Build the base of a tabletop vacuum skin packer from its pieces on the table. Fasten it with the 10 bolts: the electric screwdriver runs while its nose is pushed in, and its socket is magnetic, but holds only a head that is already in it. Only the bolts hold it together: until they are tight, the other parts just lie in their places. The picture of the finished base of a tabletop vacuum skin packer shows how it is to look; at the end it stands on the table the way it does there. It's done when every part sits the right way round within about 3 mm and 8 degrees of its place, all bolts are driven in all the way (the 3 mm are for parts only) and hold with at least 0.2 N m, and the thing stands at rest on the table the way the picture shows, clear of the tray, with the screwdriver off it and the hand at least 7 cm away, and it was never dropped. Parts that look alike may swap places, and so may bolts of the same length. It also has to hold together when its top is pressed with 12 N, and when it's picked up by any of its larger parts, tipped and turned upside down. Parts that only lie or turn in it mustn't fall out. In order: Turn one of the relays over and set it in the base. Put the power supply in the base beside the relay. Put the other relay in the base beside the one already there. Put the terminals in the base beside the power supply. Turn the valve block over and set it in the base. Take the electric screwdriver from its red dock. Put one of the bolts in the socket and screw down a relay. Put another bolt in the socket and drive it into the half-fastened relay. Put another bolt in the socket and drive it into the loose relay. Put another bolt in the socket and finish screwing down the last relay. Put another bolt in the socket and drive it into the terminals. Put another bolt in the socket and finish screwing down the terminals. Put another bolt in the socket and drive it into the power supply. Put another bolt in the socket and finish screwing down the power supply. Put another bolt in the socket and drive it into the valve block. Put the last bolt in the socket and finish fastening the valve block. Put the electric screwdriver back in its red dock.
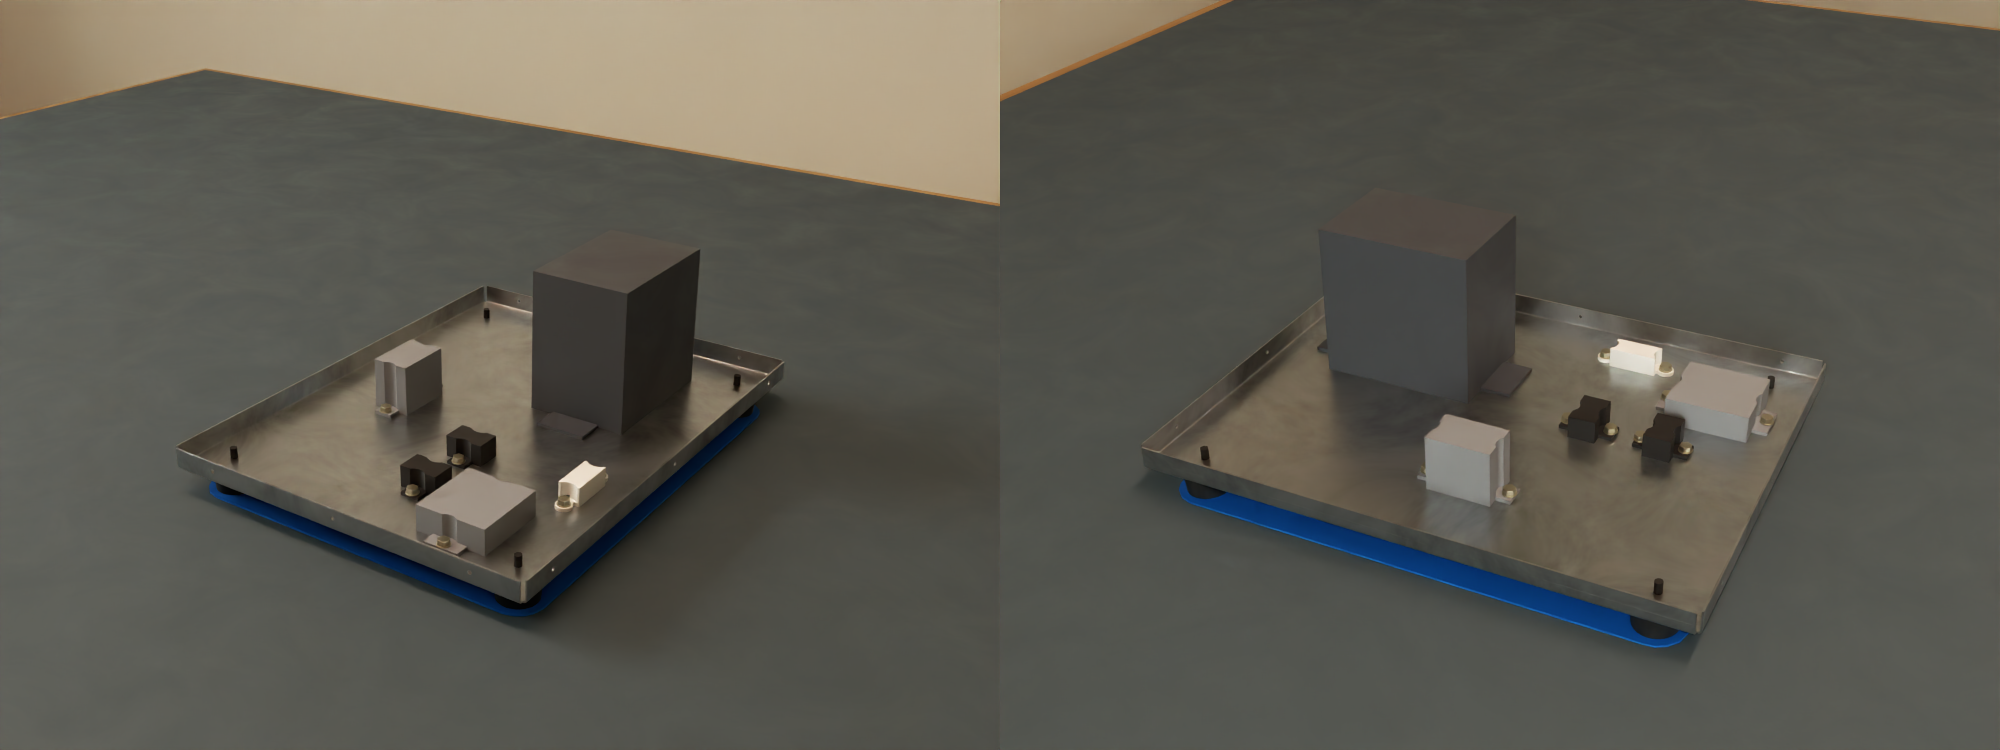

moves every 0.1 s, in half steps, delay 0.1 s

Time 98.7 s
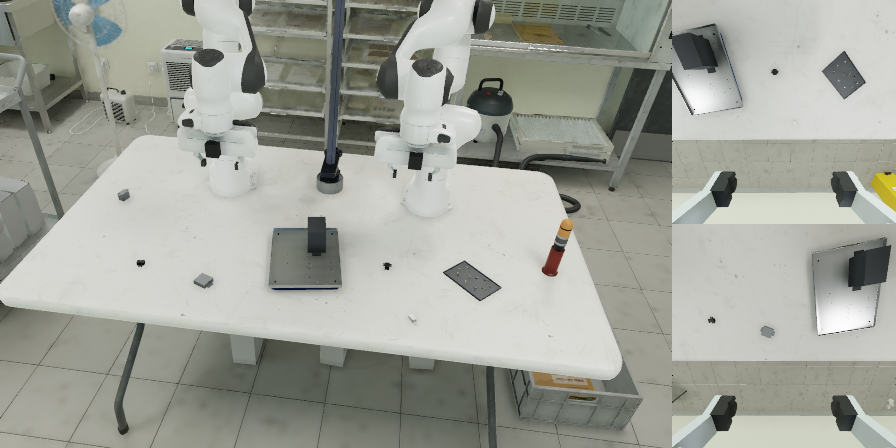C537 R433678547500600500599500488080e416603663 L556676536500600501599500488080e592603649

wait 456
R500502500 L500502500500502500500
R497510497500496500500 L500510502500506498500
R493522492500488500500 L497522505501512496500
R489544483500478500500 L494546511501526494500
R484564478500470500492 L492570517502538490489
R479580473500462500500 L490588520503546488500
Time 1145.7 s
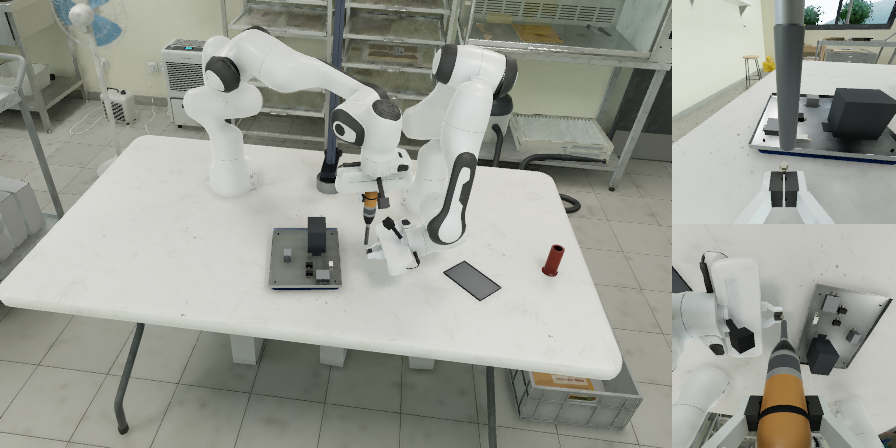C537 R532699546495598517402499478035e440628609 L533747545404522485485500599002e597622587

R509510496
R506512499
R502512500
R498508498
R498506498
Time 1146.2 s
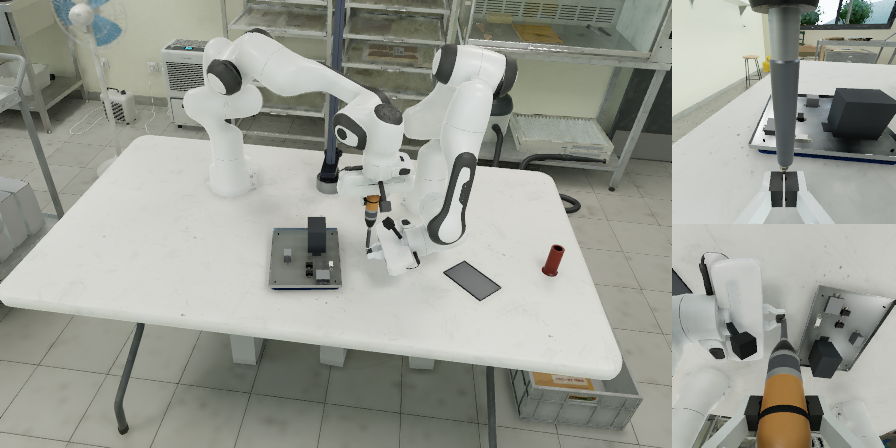C537 R533703545495598517402499478035e441630608 L533747545404522485485500599002e597622587

R498504500
hold
R500500500
R500500500
R500502500
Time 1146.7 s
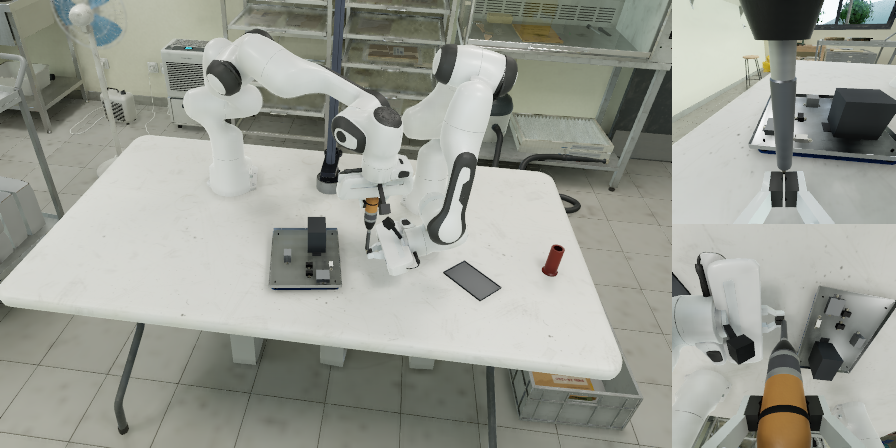C537 R533704545495598517402499478035e441630607 L533747545404522485485500599002e597622587

R500502500500506500500
R500500498500520500500
R500500500500532500500
R500500500500538500500
R500500500500538500500
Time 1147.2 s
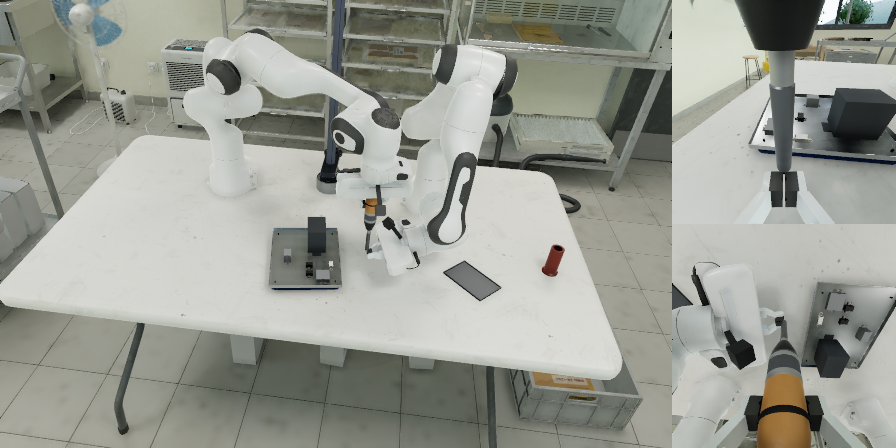C537 R533705545498598517400499496035e440629608 L533747545404522485485500599002e597622587

R500500498500538500500
R500500498500536500500
R500502498500536500500
R500502500500536500500
R500500500500538500500
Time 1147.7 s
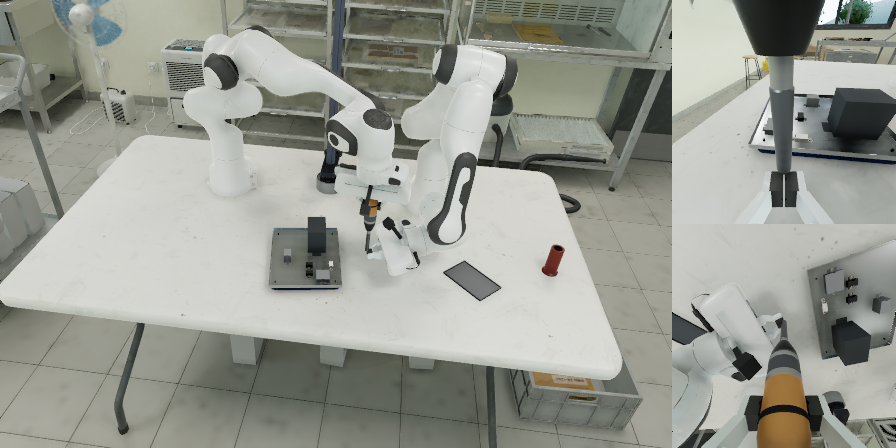C537 R533705545504598517405499531035e439627610 L533747545404522485485500599002e597622587

R500500500500538500500
R500500500500536500500
R500500500500536500500
R500500500500536500500
R500500500500536500500
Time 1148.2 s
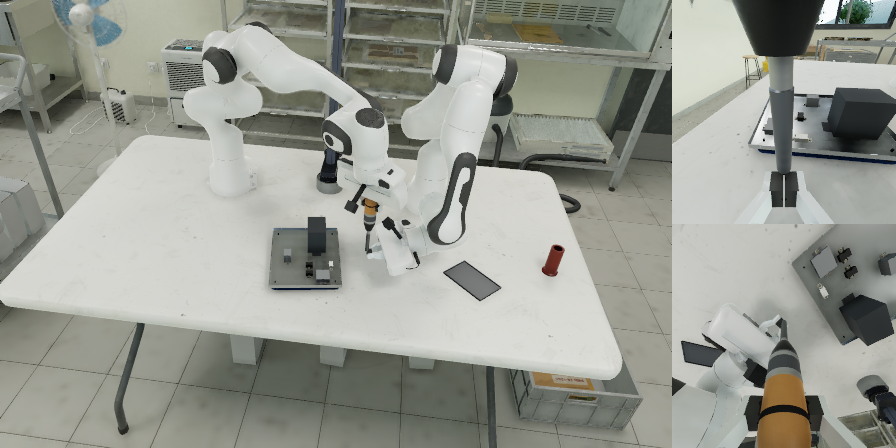C537 R533705545510598514422499563035e438624613 L533747545404522485485500599002e597622587

R500500500500538500500
R500500500500532500500
R500500500500516500500 L500498500
hold
hold
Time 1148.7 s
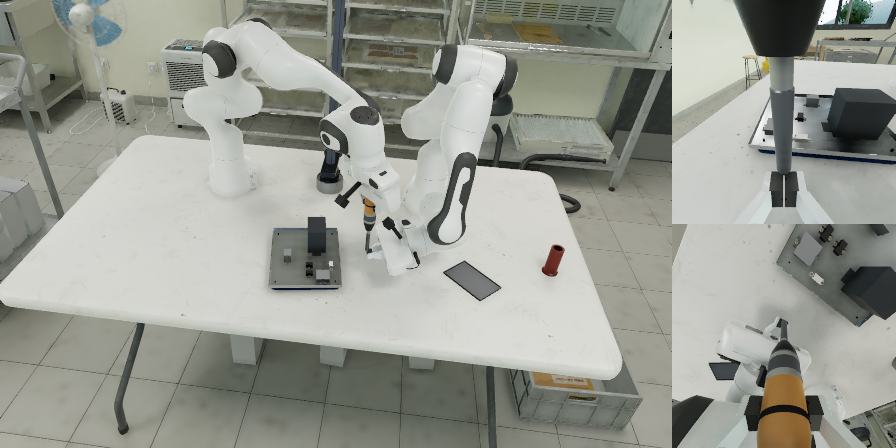C537 R533705545513598511441499580035e438623615 L533747545404522485485500599001e597622587

hold
hold
hold
hold
hold
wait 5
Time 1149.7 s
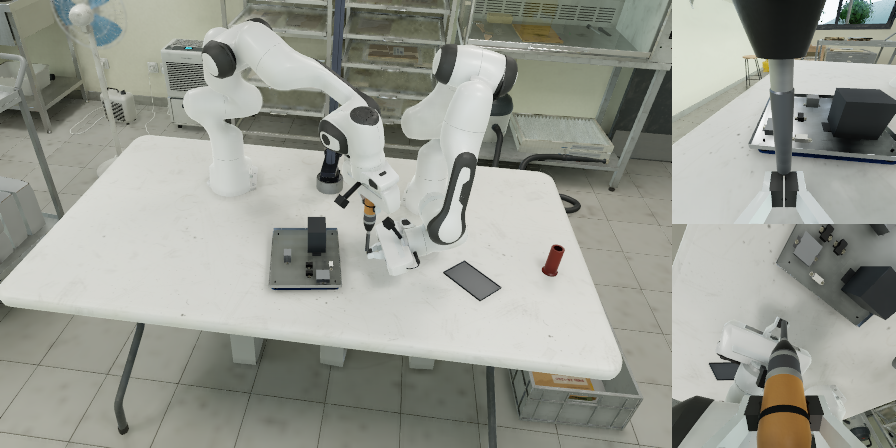C537 R533705545513598511440499580035e438623615 L533747545404522485485500599001e597622587

hold
hold
hold
hold
hold
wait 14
